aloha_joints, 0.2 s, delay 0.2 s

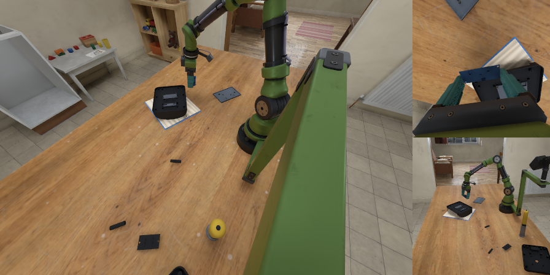R joints 35 22 25 104 -27 57 -51, 420 -111 127, 13 -2 -99, -50 86 -9, 81. Camera 16 436 537, 29 -51 -81, -87 -49 0
[0.616, 0.388, 0.431, 1.817, -0.471, 0.991, -0.895, 0.86]

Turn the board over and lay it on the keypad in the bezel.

[0.482, 0.338, 0.379, 1.837, -0.468, 0.976, -0.500, 0.81]
